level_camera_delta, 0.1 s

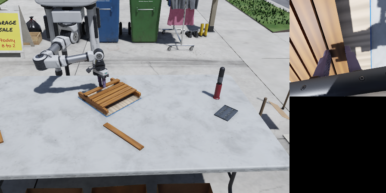R -272 890 1507, 4 100 -5, -72 6 69, 32. Base. Camera 1727, 1 54 84, 100 -2 0

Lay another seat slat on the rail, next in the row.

R503505502500500500488 B500500500
